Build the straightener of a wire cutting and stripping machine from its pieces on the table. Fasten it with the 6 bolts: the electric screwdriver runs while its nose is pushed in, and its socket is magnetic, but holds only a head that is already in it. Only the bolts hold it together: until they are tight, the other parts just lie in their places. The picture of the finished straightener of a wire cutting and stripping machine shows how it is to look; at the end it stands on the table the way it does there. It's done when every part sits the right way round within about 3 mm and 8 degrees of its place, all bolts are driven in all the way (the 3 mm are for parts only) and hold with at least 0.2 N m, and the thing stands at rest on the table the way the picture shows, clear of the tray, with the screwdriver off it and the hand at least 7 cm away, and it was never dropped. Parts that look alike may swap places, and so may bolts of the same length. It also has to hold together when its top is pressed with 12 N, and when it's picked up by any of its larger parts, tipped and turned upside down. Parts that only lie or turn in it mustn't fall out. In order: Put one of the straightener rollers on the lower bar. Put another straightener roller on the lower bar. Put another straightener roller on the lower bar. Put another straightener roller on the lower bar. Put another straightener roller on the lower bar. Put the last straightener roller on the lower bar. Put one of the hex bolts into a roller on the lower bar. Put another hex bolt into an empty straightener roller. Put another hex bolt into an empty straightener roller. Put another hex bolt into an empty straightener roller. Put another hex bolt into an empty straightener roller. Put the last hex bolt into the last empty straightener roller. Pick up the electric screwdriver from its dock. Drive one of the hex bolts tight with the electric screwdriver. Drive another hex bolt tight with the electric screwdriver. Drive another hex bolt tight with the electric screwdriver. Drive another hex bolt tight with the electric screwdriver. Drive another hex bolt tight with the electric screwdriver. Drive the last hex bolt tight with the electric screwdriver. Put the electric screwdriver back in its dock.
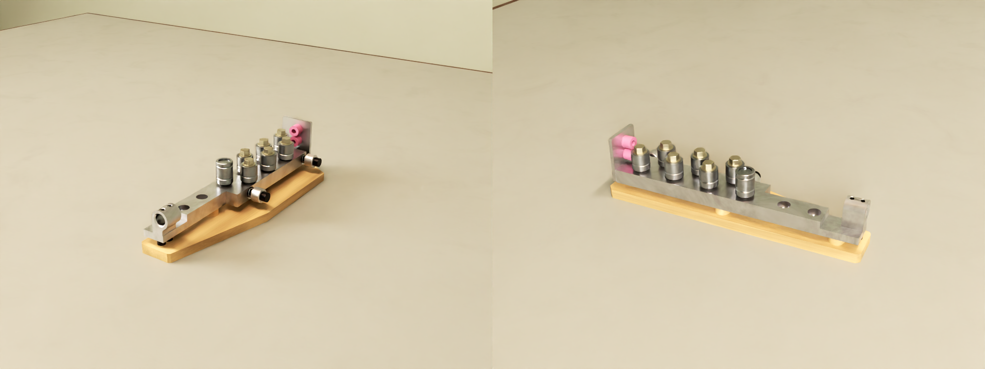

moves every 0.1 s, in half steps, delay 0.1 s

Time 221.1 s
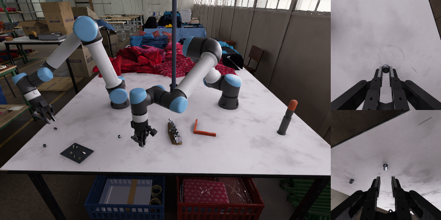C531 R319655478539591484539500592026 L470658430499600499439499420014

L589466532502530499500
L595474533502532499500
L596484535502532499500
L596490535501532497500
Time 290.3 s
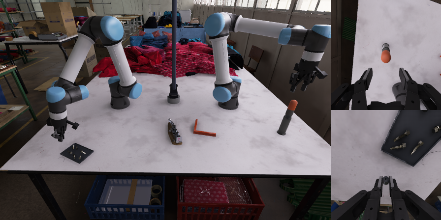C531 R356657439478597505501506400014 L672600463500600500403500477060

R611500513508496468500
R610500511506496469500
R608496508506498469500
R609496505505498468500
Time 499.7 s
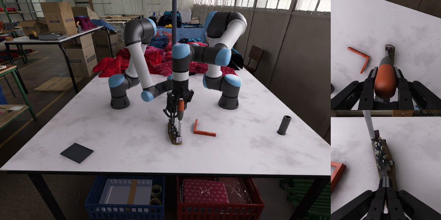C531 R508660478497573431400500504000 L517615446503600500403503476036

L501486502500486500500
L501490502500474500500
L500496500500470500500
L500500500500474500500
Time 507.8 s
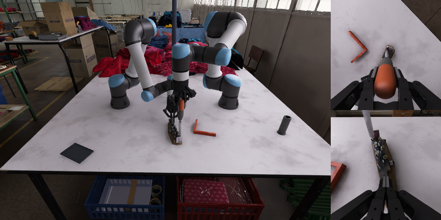C531 R508660478497573431400500504000 L517615446503600500420502440036

L500488500500484500500
L500490500500474500500
L500496500500472500500
L500498500500474500500
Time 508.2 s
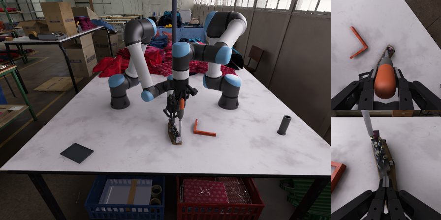C531 R508660478497573431400500504000 L517613446503600501429503430036

L500500500500482500500
L500498500500490500500
L500498500500494500500
hold
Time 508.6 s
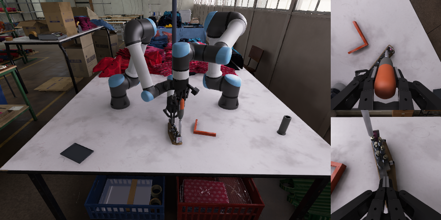C531 R508660478497573431400500504000 L517613446502600501438503422036

hold
hold
hold
hold
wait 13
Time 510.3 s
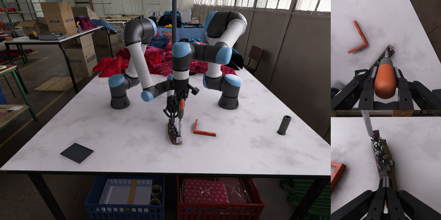C531 R508660478497573431400500504000 L517614446502600501438503422035

hold
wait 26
L500500500
L499500498
L498502496
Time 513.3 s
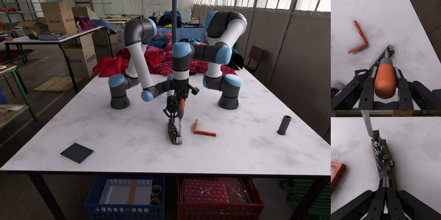C531 R508660478497573431400500504000 L517614446502600501438503422035

hold
L499502498
L500502500
hold
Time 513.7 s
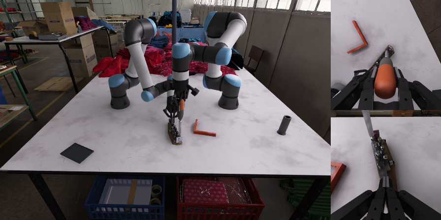C531 R508660478497573431400500504000 L516615446502600501438503422035

L500500500
hold
L500500500
L500500500
hold
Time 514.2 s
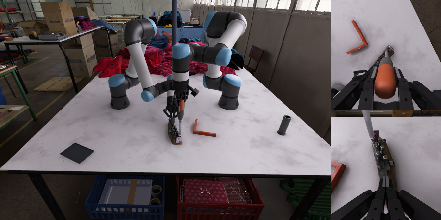C531 R508660478497573431400500504000 L516615446502600501438503422035

L500500500
L500502500
hold
L500498500
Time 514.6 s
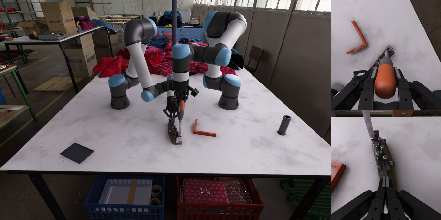C531 R508660478497573431400500504000 L517615445503600501438503422035

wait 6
L500500500
hold
L500502500
hold
hold
hold
hold
hold
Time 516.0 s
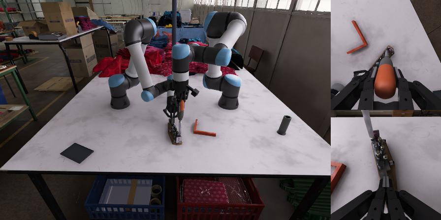C531 R508660478497573431400500504000 L517615445503600501438503421035

hold
L500494500500502500500
L501488502500504500500
L503488501500514500500
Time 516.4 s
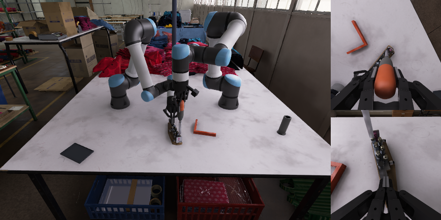C531 R508660478497573431400500504000 L517615446503600501437503422035

L502492499500526500500
L500496500500532500500
L501496502498534501500
L501498502498536501500
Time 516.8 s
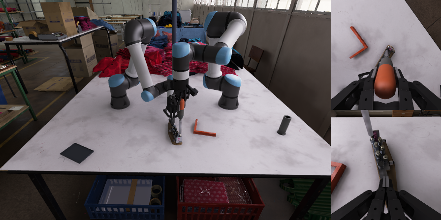C531 R508660478497573431400500504000 L517614446503600501424503436035

L503498501500536500500
L503498501502536499500
L503498501500536500500
L500498500500534500500
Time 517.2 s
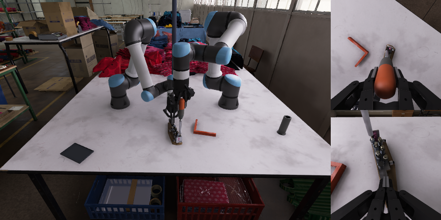C531 R508660478497573431400500504000 L517614446503600500409502459035

L500498500499534498500
L500498500499532498500
L501496502500528500500
L501496502500520500500
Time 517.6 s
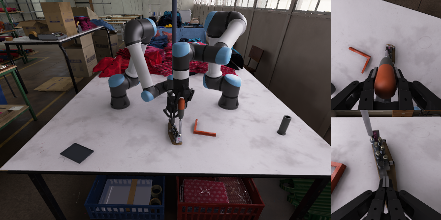C531 R508660478497573431400500504000 L517614446503600499402503480035

L500498500500512500500
hold
L500498500
hold
